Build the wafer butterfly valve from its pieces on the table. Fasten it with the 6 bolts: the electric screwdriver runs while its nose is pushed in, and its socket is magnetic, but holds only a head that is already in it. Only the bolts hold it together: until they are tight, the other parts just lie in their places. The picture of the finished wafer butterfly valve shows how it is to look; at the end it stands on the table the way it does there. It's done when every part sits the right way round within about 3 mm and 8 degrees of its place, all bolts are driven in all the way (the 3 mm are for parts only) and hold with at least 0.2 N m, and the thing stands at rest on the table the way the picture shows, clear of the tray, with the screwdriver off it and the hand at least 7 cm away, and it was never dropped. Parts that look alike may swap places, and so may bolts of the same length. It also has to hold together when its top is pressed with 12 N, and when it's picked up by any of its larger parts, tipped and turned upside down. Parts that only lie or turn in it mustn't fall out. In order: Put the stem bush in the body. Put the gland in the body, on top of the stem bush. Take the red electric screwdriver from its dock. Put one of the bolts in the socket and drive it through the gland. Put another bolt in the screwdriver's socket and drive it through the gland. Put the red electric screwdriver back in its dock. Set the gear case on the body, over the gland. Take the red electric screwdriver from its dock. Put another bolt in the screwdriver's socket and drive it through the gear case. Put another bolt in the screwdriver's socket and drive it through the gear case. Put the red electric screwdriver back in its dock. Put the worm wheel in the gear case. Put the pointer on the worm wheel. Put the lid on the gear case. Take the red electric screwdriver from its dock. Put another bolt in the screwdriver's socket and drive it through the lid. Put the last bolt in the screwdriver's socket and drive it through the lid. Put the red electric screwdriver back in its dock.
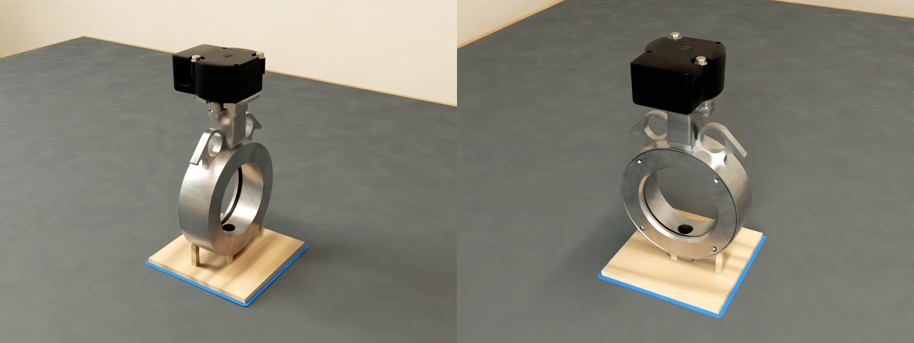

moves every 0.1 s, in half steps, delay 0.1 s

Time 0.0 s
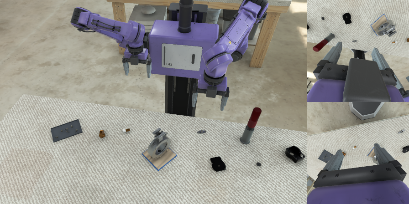C546 R477680472500600500598500479094e412636525 L545669409500600499402500522094e592608478

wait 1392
R501500498 L503500500 B503500505
R507500495500498500500 L513500500500498500500 B509500517
R516500485500494500500 L531500500500494500500 B516500530
R525502474500490500500 L545502499500490500500 B518501533
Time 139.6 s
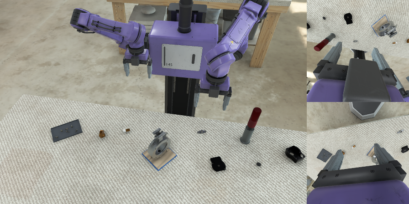C546 R479680469500600499598499482094e412636521 L549669408500600499402500519094e593608478

L540504500 B513500523
R507500495500496500500 L511500502500498500500
R487496518500504500500 L476496506500504500500
R474496528498508499500 L456492505498508499500
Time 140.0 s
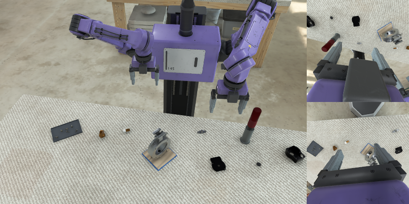C546 R485681458500600500600500491094e415634505 L560670404499600499400499510094e599607479

R476500519500508500500 L460498497500508500500
R486502504500506500500
L492504494
hold
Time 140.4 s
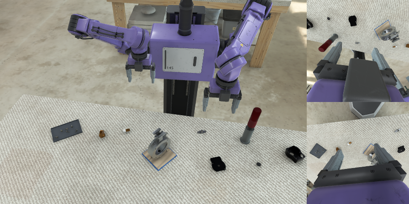C546 R481680461500600500599499487094e413636509 L554669404500600499401500514094e596608477

hold
hold
hold
R501500498
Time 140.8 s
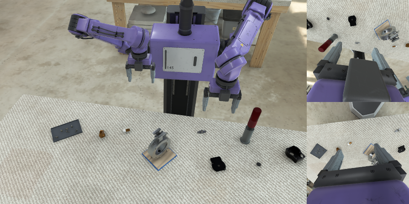C546 R481680462500600500599500486094e413636509 L554669404499600499401499514094e596608477

hold
hold
hold
hold
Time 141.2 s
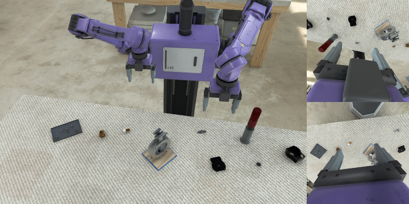C546 R482680462500600500599500486094e413636509 L554669404499600499401499514094e596608477

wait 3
R500494500 L500494500
R500484500e500484500 L500484500e500484500
R500468500e500468500 L500468500e500468500
R500450500e500448500 L500450500e500446500
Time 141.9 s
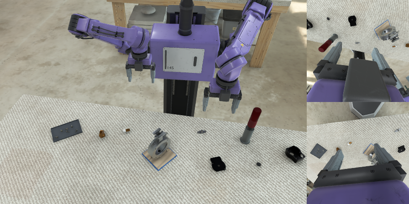C546 R482680461500600500599500486094e413636509 L554669404499600499401499514094e596608477

R500434500e500432500 L500434500e500430500
R500420500e500418500 L500420500e500418500
R500410500e498408499 L500410500e500406500
R500404500e497402497 L500404500e501398498
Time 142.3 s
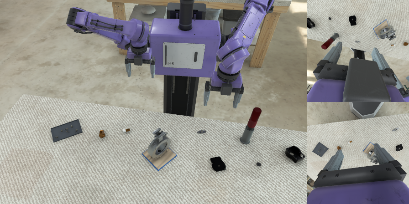C546 R482671461500600500599500486094e413627509 L554660404499600499401499514094e596600477

R500404500e495400496 L502404501e503390497
R499410502e492400494 L500410500e504388495
R500420503e488406492 L500420500e504390493
R499434502e487416491 L500434500e504396493
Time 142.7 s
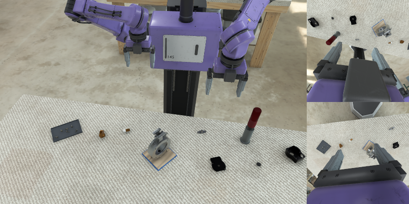C546 R482657461500600500599500486094e414615510 L554646404499600499401499514094e595590478

R500450500e486432488 L498450499e505410491
Re485450487 Le505428491
hold
hold
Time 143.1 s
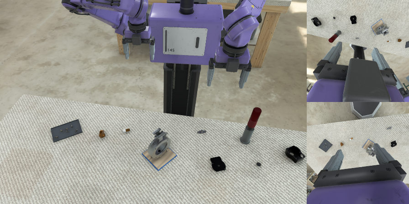C546 R482648461500600500599500486094e414606510 L554637404499600499401499514094e595580478

hold
hold
hold
hold
hold
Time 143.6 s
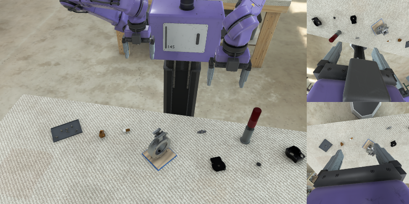C546 R482648461500600500599500486094e413604509 L554637404499600499401499514094e596577477

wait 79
R498500499
R498502493497504500500
R496506483494508500500
R495510472489514501500
R491514461484520500500
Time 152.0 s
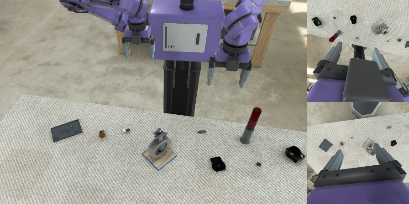C546 R481648461500600499599500485094e413604509 L554637404499600499401499514094e596577477

R487518447480526499500
R484522436476530498500
R483524425470536498500
R481526415464540496500
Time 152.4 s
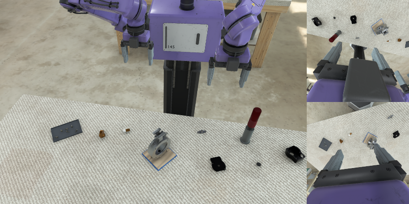C546 R480651454500600490596498474094e412605508 L554637404499600499401499514094e596577477

R478528405461544493500
R478528397457548489500
R476528390453550484500
R476526387452552480500
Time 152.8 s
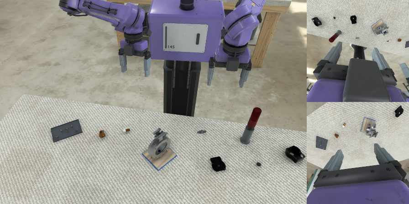C546 R477655441499596473589489455094e411607507 L554637404499600499401499514094e596577477

R477524385448552474500
R480522385447550470500
R484522389445548463500
R490520394444544458500e484536491
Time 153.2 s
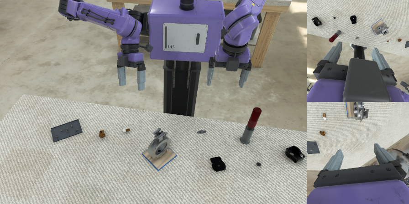C546 R473659422499585448569463438094e409613504 L554637404499600499401499514094e596577477

R497520402445538450500
R506520413447532445500e483538496
R517524425453524438500e484542497 L502500501
R529526441457516434500e484540500
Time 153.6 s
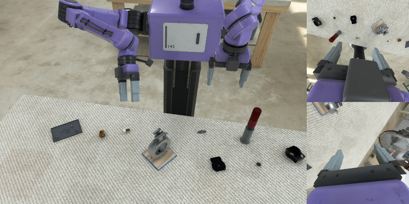C546 R472662409504571429547436439094e407617503 L554637404499600499401499514094e596576477

R541532459465506430500e486544501
R551538478473498427500e486544504
R561542497481488426500e486544507
R571544516490480426500e488544505
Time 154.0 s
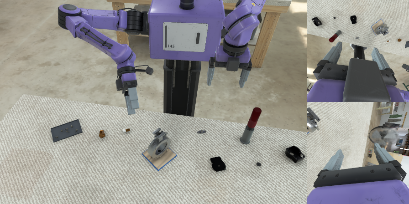C546 R477666401519551416517414451094e406623503 L554637404499600499401499514094e596576477

R583542532497470429500e490540505
R595538549506458434500e493534502
R600534565514448444500e496528499
R603534580521442454500
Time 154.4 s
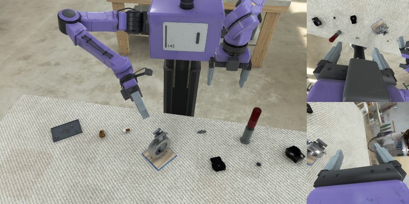C546 R488672403545537418490411455094e404629503 L554637404499600499401499514094e596576477

R594544593530438468500
R581558606538436480500e501516490
R561574613545438494500e502512489
R537594616553444509500e502516489 L500500500
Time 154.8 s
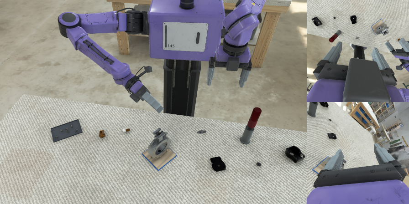C546 R502677415573533440488420441094e404632502 L554637404499600499401499514094e596575477

R512614615557452525500e502514489
R484624608560460538500e502514489
R460628600559470548500e502512489
R439628587554480557500e502512489
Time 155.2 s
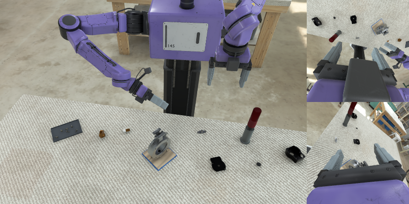C546 R506692432582550472511438422094e404634501 L554637404499600499401499514094e596575477

R419624573549490563500e503510490
R407616557542498568500e503510490
R395606542537504568500e503510490 Le500506500
R390590530528510569500e503510490
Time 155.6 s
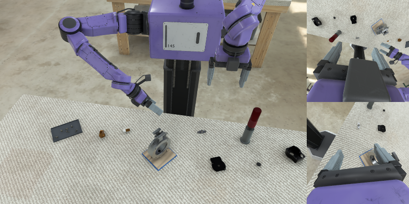C546 R497710444566575495531467411094e404636500 L554637404499600499401499514094e596576477

R389578519522514566500e503506490
R390566511514516564500e502506491 Le501496498
R395554503509518560500e502506491
R402540495503518555500
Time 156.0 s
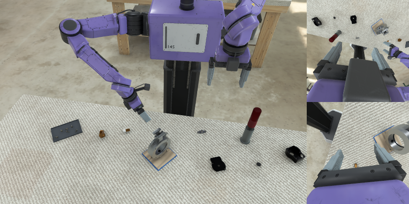C546 R481723448538593504533490406094e405638499 L554637404499600499401499514094e596577477

R413534491501518548500e502506491
R424524490498516543500
R437516491497514534500
R450512491495512527500e500504497
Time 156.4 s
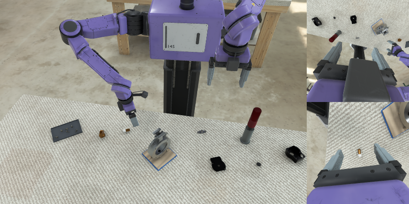C546 R468729447513599503526500403094e405638498 L554637404499600499401499514094e596576477

R464506493496508520500 Le500498500
R478504495
hold
hold
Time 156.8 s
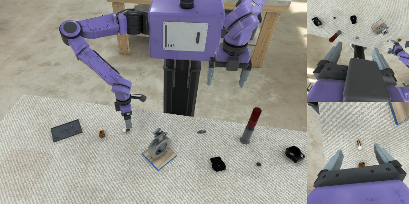C546 R461730446501600501521501402094e405639497 L554637404499600499401499514094e596575477

hold
hold
R500500500
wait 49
R500510500500500500460
R500528500500500500460
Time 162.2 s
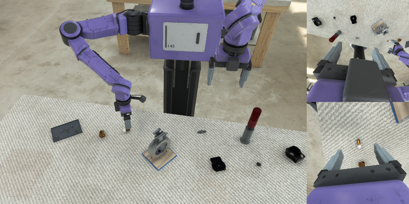C546 R460731446500600500521501402094e405639497 L554637404499600499401499514094e596576477

R500546500500500500460
R500560500500500500463
R500554500
R500538500
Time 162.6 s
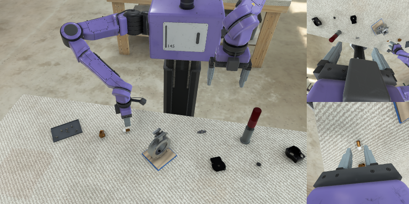C546 R460736446500600501521501402023e406641495 L554637404499600499401499514094e596576477

hold
hold
hold
hold
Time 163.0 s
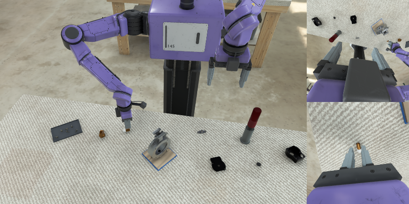C546 R460740446500600501521501402023e406642493 L554637404499600499401499514094e596576477

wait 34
R500504500
R500510500
R501520498
R503528500
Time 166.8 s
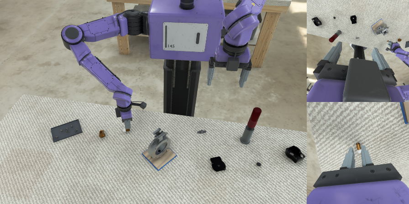C546 R460741446500600500521501402023e407642493 L554637404499600499401499514094e596576477

R503534500
R503538500
R501538498
R500534500
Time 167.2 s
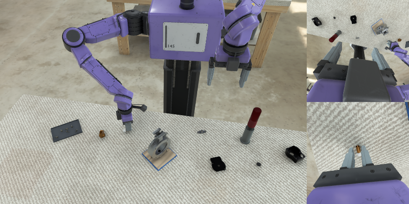C546 R461746446500600501521501402023e408644491 L554637404499600499401499514094e596576477

R500528500
R500518500
R500512500
hold
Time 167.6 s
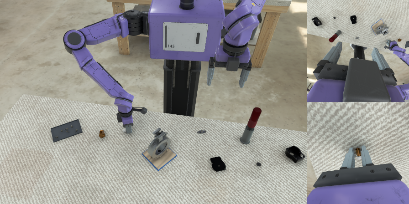C546 R461750446500600501521501402023e409645489 L554637404499600499401499514094e596576477

R500502500
hold
R500500500500500500476
hold
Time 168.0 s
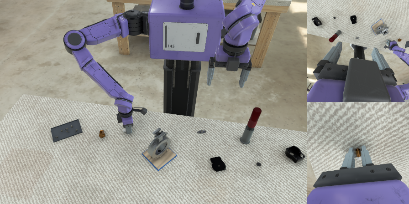C546 R461751446500600500521501402023e409646489 L554637404499600499401499514094e596576477

hold
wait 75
R500496500 L497502503500504500500
R500488500 L492506506500510500500
R502474501 L483514514500524500500
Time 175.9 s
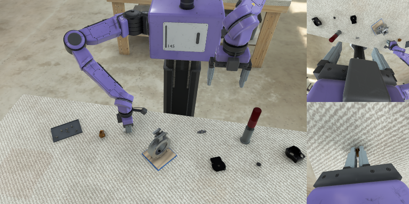C546 R461751446500600501521501402012e409645489 L554637404499600499401499515094e596576477

R503456500500498500500 L470526529500542500500
R508438499500492497500e488480524 L455538543500562500460
R517422496500478494500 L442546556500578500460
R531416492499458489500 L435552560500588500460
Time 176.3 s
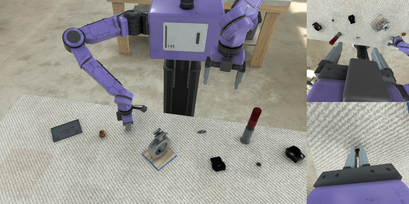C546 R461746446500600500522500402012e408643490 L551640407499600499405499530076e597576477

R546414486499434483500 L432552561500592500473
R560418483497414479500e498482506 L435552558500590500500
R569418480492400475500 L440550554500582500500e505506475
R574418479489394472500e501492496 L447546550500574500500
